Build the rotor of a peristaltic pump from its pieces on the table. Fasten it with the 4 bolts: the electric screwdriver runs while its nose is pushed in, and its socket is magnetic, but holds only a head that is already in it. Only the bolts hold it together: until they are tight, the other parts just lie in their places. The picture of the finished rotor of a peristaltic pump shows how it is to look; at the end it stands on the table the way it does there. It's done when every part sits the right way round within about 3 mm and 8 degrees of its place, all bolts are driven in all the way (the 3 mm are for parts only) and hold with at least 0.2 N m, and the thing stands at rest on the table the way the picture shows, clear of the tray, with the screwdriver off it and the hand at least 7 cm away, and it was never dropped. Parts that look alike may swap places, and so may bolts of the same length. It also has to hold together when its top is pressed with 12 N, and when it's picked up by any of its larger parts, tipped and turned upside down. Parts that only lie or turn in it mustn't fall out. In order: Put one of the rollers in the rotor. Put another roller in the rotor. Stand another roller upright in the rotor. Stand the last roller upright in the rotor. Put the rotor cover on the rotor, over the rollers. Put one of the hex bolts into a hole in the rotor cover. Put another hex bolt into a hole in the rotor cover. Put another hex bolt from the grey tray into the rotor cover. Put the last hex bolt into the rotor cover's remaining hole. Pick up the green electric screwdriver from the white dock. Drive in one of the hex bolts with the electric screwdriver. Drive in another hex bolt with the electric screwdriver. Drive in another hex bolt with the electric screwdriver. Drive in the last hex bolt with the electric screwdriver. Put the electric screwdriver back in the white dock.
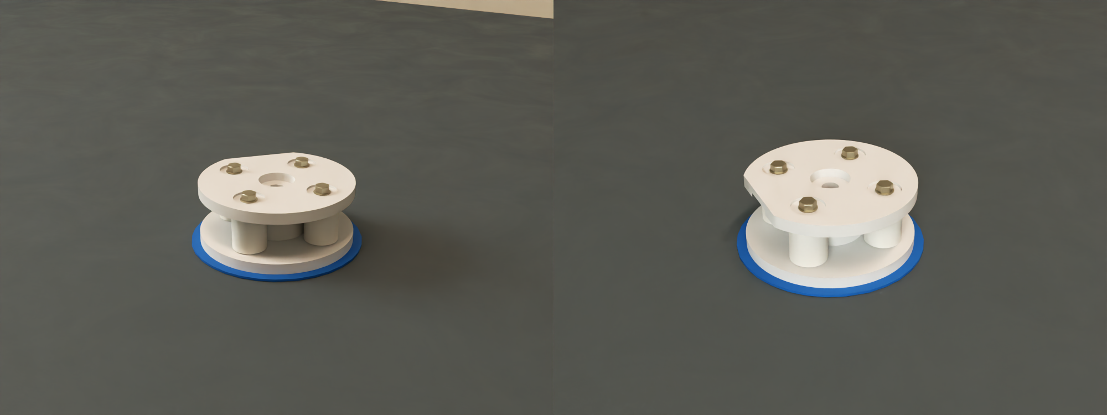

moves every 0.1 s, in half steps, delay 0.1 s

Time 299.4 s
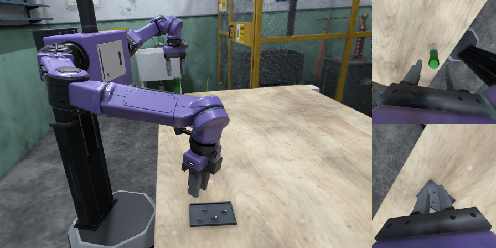C522 R502603385487598512562499578026e429534400 L486562559500600500408500461057e464506640

R491536448501508504503
R497528473
R500516490498502501497
hold
R500500500499500498500
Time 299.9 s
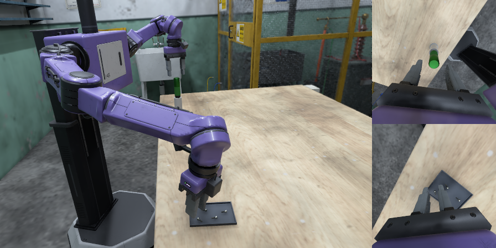C522 R500609376485598513566500575024e434538403 L486563559500600500408500461057e463507640

hold
hold
R500500500
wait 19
R500500500500500500487
R498508501500496500500
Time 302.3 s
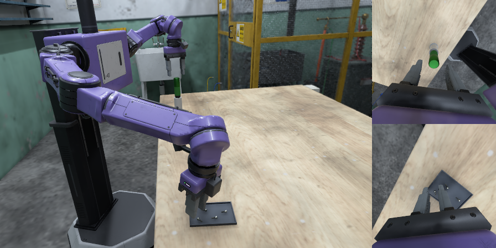C522 R500609376485598513566500575024e434538403 L486563559500600500408500461057e463507640

R498518501500492500500
R498524501
R498526501
R500520500500498500500
R500514500
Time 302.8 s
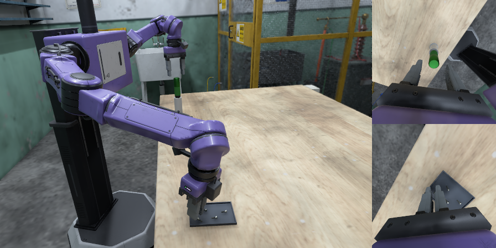C522 R500612376485598513563500578011e434539404 L486563559500600500408500461057e463507640

R500508500
hold
R500502500
R500500500500500500489
hold
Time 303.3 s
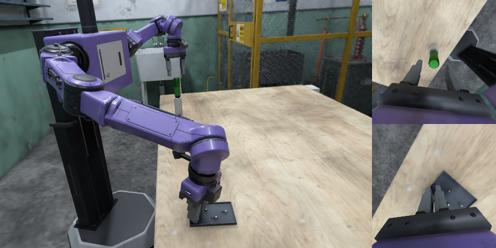C522 R500614376485598513563500578011e435540404 L486563559500600500408500461057e463507640

R500500500
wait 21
R500486507503502501500
R501470519507506503500
R504458545519516504500
R509454574532528508500
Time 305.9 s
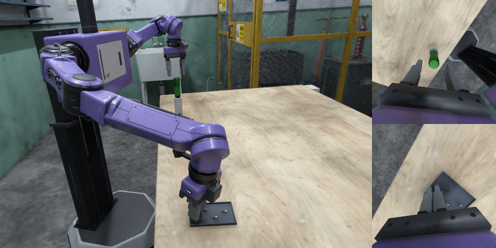C522 R500611378484598515564499577006e434538403 L486563559500600500408500461057e463507640

R512460603544536511500e507504507
R515466622551542514500
R516472634555544514500
R516476639555544514500
R514476642555544514500e474520486
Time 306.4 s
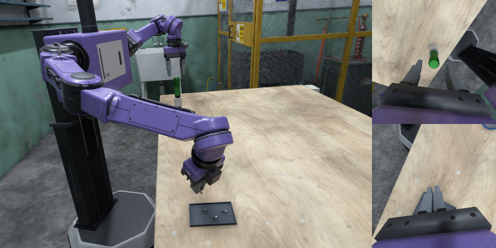C522 R502604396485589543580485558006e435539404 L486563559500600500408500461057e464506640

R513476644552542513500
R514478645552544513500
R515482647554544512500
R516484646555544514500e461532488
R520486644555544514500
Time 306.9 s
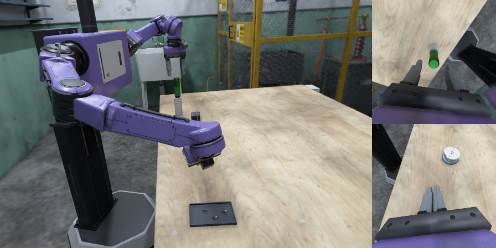C522 R506600428498564577595478521006e426543400 L486563559500600500408500461057e464506640

R520488644557546512500
R520492644558548514500
R515496637559550513500e458550499
R512500622558548514500
R508510594549542512500
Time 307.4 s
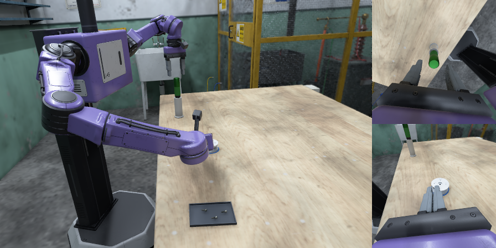C522 R509598454518534592598485486006e421549399 L486563559500600500408500461057e464506640

R506516566538534510500
R503516537524524508500
R501512519
hold
hold
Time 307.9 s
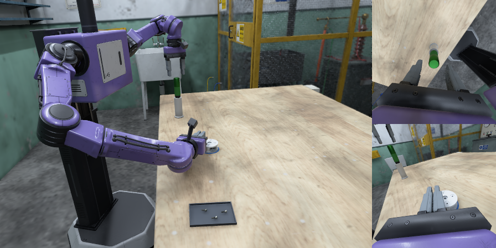C522 R510601468537512592593499462006e416558401 L486563559500600500408500461057e464506640

R500500500
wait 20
R503500501
R513500508
R527502515
R538504525
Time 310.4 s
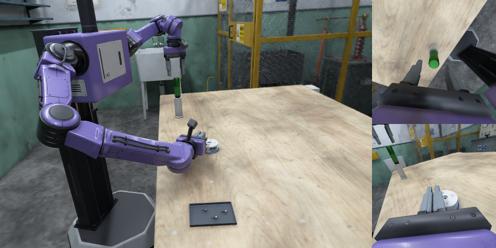C522 R510601468538512592593499462006e416558401 L486563559500600500408500461057e464506640

R544508526
R536512521
R527514515
R514512507
R507508503
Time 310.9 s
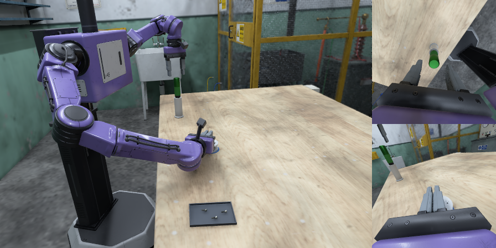C522 R518603472537512592593499463006e423560405 L486563559500600500408500461057e464506640

R502506499
R500504500
R498504501
R499504503
hold
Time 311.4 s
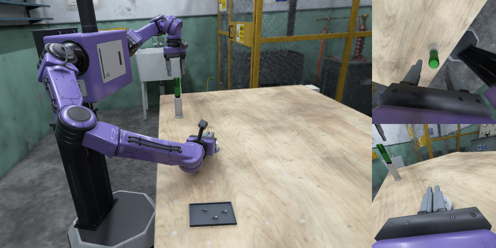C522 R519604473538512592593499462006e424561406 L486563559500600500408500461057e464506640

R501504502
R500504500
hold
hold
hold
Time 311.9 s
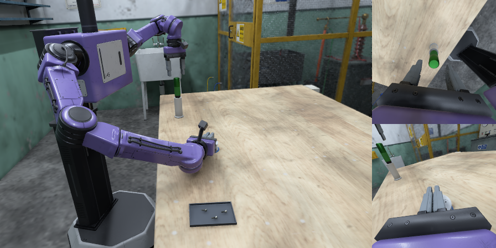C522 R519605473538512592593499462006e424561407 L486563559500600500408500461057e464506640

hold
hold
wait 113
R502502499
hold
hold
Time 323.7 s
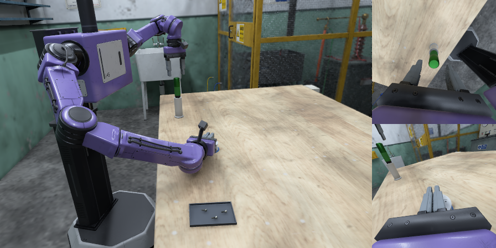C522 R519605473538512592593499462006e425562407 L486563559500600500408500461057e464506640

R500502500500500500514
R500502500500500500506
hold
hold
R499496498
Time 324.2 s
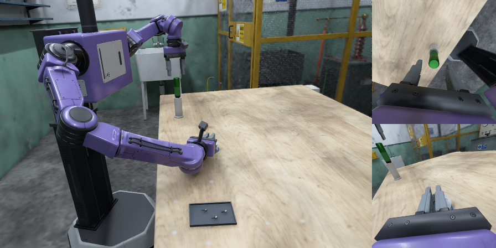C522 R519605473538512592593499462012e425562407 L486563559500600500408500461057e464506640

R498478497499500498500e490496492
R498460487495506496500
R494450458483522490500
R492454424473542485504
R485464389466558485500
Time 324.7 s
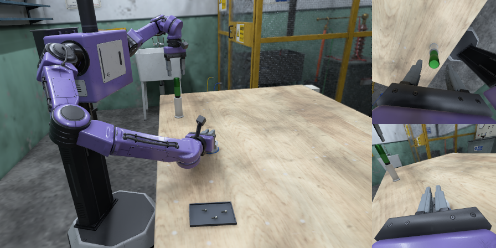C522 R518600470543515589590494457012e421559404 L486563559500600500408500461057e464506640

R482476370465568487500
R481490361470572499500
R481500358476572507500
R483506357482570517500
R485508360488566522503
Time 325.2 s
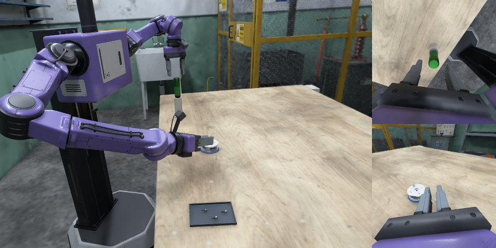C522 R514596440581531550557478421016e396546393 L486563559500600500408500461057e464506640

R489510370495560528500
R493510382500556532500
R493512386504554534500
R492512387505552540500
R488516385507552546504
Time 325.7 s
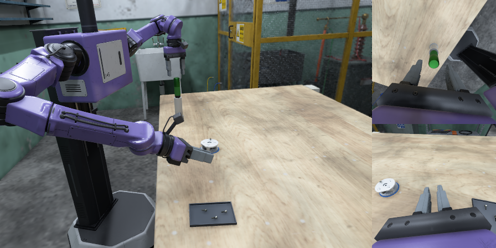C522 R512598416585550516526486404019e392535391 L486563559500600500408500461057e464506640

R487518381509554557500e513482498
R486524379513558566500
R487528384519558574500
R489526394520558576500
R491526412520552573500
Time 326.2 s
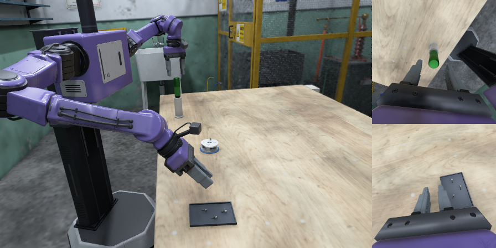C522 R510603391556582494490499401023e399533391 L486563559500600500408500461057e463506640

R493526430518548570504
R495528450514538556500
R498530468509528542497
R499524484505516525500
R500514493
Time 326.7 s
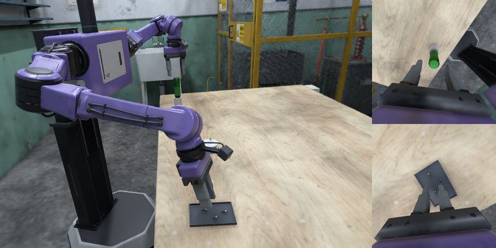C522 R508608381522597493466501406024e414533393 L486563559500600500408500461057e463506640

hold
hold
hold
hold
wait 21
R500504500500500500487
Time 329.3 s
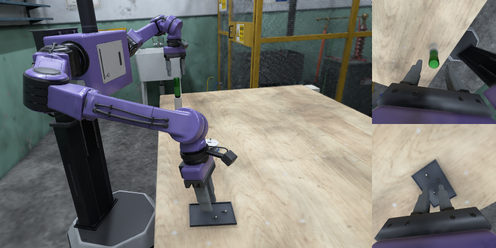C522 R508609381518598493464500407024e418533395 L486563559500600500408500461057e464506640

R499512503500502500500
R499520503500504500500
R499524503
R500520500e502516503
R500516500
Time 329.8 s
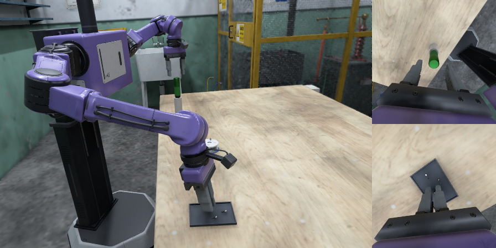C522 R508612381518598493463500407011e419534395 L486563559500600500408500461057e464506640

R502510499
hold
hold
hold
R500500500500500500489
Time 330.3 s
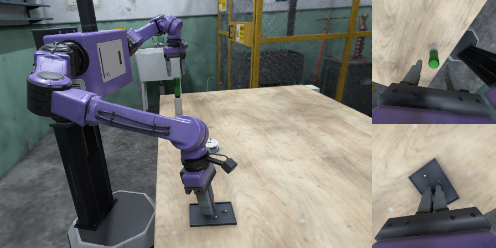C522 R509614381518598493462500407011e419536395 L486563559500600500408500461057e464506640

hold
hold
hold
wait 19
R499496503
R501482509501496497500
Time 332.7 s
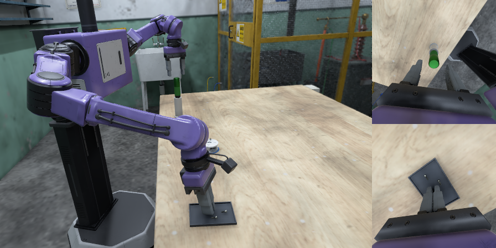C522 R509614381518598493462500407006e419536395 L486563559500600500408500461057e464506640

R505466521502492489500
R509456545506480477500
R514454570510470464500
R518458594513460455500
R522464611516454448500
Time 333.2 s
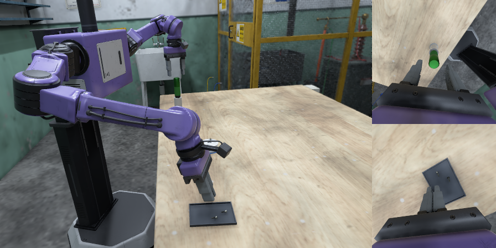C522 R511607391534594500477509403006e410534393 L486563559500600500408500461057e464506640

R523470620516452446500
R524476624516452446500
R523476627516452446500
R523478627516454446500
R521480631516452446500
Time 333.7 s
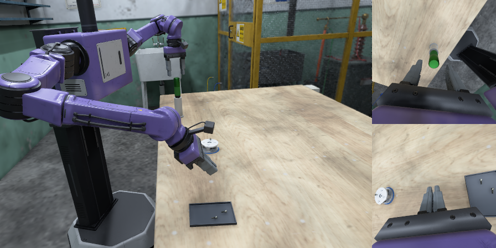C522 R515601415562574526515521403006e402535391 L486563559500600500408500461057e464506640

R521482631515452444500
R521486631515452444500
R522490630517452443500
R524494629516450441500
R524496621517450440500
